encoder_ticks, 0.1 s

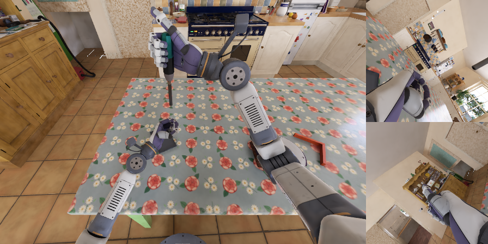R joints 50 14 -31 112 84 -41 70, 465 90 1259, -43 89 15, 90 41 16, 0, tips 66 94 80, 22 41 70, 5 39 67, -11 36 65, -27 36 65. L joints -1 13 -20 111 73 -16 38, 520 14 940, 25 -96 16, -97 -25 0, 0, tips 18 -43 105, 20 -52 108, 6 -45 64, -10 -43 57, -22 -41 52. Torso joints 660. Base. Camera 130 0 1371, 68 0 -73, 0 -100 0
2618,2210,1696,3326,3003,1586,2840,0,66,94,80,22,41,70,5,39,67,-11,36,65,-27,36,65,2035,2194,1823,3315,2878,1863,2479,0,18,-43,105,20,-52,108,6,-45,64,-10,-43,57,-22,-41,52,660,0,0,2048

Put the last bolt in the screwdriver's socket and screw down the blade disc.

2620,2210,1695,3325,3002,1584,2840,0,64,95,80,22,41,66,5,41,63,-12,39,62,-27,37,63,2072,2253,1818,3309,2891,1793,2488,0,18,-45,104,20,-49,105,6,-45,64,-10,-43,57,-22,-41,52,660,0,0,2048
